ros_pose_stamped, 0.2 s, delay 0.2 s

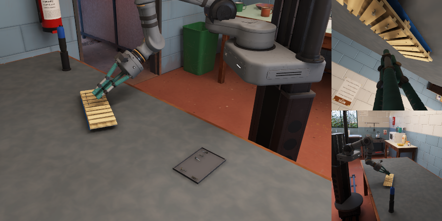R 656 -35 86, 78 30 -55, -57 -3 -82, 11. Base. Camera 588 1051 612, -16 -86 -49, -98 17 1
pose: {position: {x: 0.6557, y: -0.0346, z: 0.0861}, orientation: {x: -0.679, y: 0.561, z: -0.229, w: 0.413}}
gripper: {position: 0.0108}
base: {forward: 0.0000, left: 0.0000, turn_left: 0.000}

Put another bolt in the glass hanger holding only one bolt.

pose: {position: {x: 0.6321, y: -0.0254, z: 0.0990}, orientation: {x: -0.727, y: 0.607, z: -0.094, w: 0.306}}
base: {forward: 0.0000, left: 0.0001, turn_left: 0.000}
